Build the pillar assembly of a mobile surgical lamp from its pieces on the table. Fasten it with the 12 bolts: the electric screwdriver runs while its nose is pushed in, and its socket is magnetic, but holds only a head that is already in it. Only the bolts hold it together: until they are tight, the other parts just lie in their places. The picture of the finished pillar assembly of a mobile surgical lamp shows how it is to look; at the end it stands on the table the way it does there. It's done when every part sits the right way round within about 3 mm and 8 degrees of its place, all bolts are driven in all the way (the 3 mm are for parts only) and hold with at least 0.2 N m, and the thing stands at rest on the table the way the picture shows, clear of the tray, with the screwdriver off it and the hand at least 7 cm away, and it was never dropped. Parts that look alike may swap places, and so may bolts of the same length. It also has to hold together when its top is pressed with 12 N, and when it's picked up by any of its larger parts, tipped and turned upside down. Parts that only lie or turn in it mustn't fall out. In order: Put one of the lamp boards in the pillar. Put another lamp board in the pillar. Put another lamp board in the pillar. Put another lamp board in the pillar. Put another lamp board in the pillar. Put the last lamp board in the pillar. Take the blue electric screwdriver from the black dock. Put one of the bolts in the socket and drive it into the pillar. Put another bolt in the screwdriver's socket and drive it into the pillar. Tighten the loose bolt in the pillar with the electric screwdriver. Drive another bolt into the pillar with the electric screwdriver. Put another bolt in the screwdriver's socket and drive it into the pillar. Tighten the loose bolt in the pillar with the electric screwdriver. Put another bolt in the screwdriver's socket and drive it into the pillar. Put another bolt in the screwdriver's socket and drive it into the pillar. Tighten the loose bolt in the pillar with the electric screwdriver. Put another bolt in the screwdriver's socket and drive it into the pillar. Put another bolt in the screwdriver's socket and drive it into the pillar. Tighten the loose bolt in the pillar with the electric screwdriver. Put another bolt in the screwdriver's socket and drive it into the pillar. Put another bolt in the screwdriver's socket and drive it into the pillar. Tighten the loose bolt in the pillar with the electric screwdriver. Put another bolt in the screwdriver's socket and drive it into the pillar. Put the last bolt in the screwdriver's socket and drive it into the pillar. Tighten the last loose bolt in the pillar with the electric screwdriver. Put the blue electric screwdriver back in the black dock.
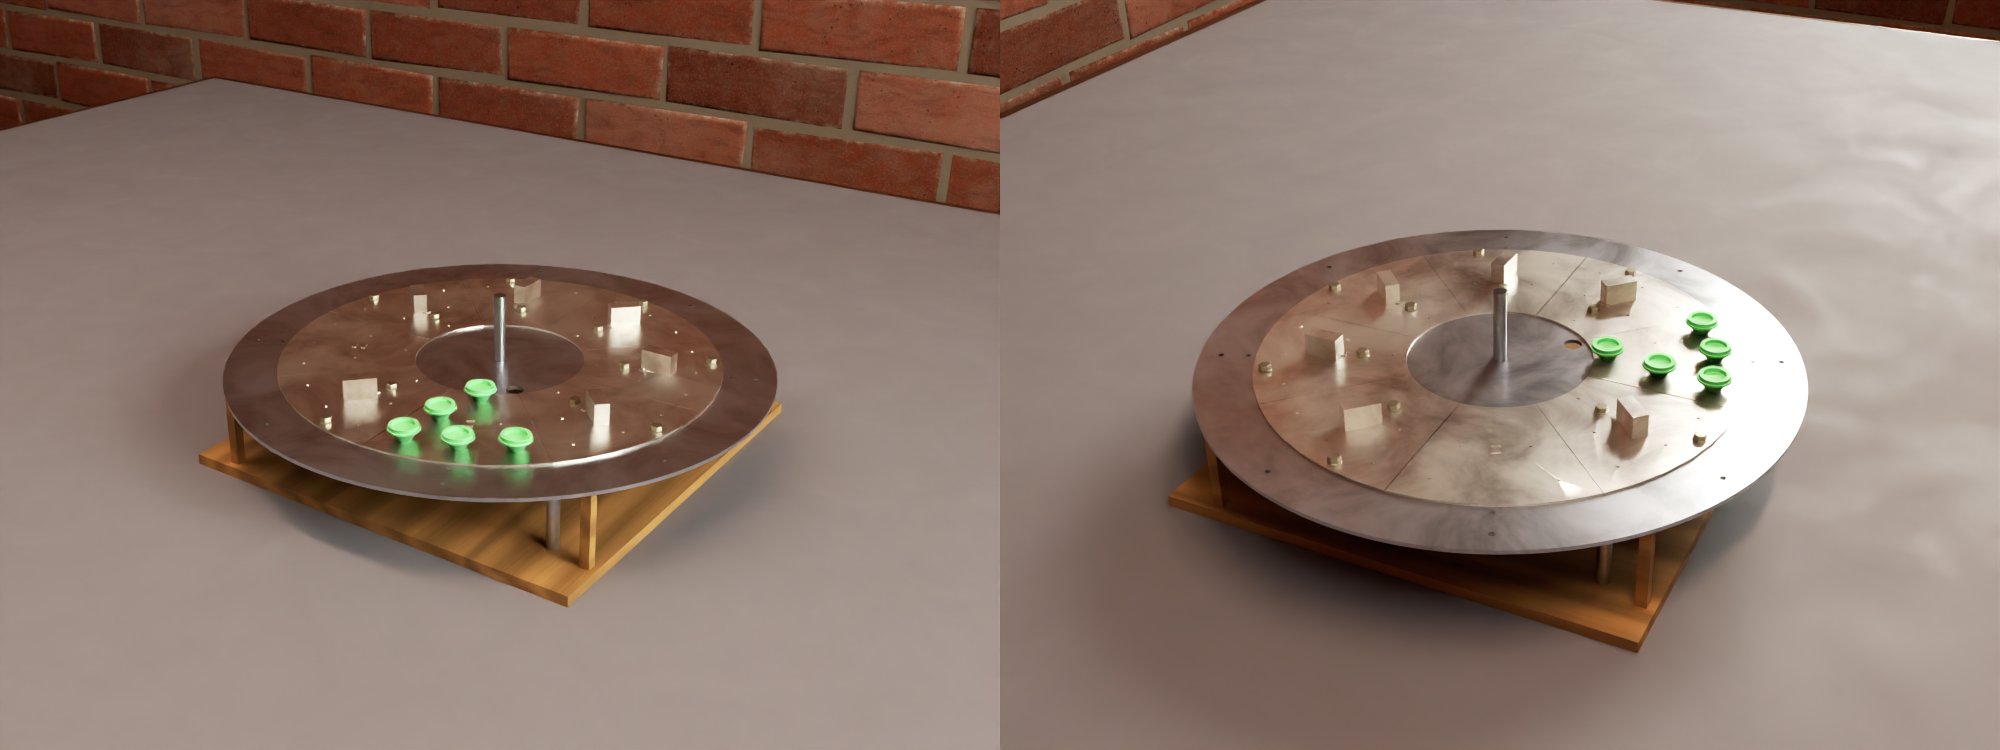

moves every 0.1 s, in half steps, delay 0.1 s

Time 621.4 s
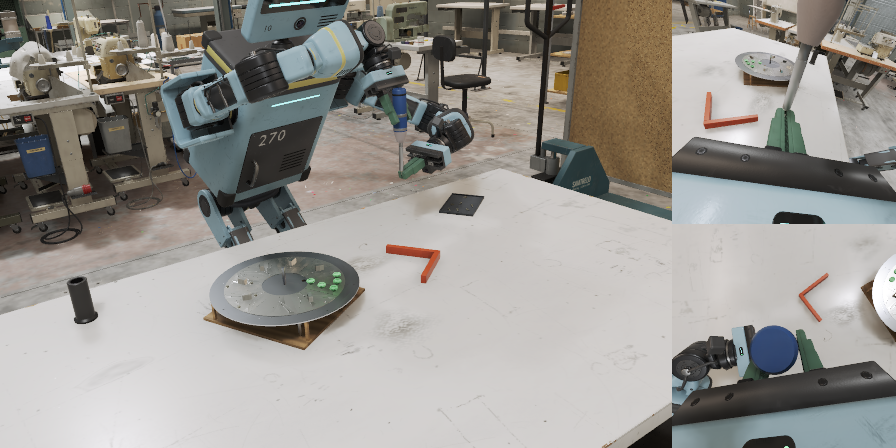C523 R536591607534586463426501433034e457555580 L535625608428527436434501575002e574618720

hold
R502500502
hold
R501500504
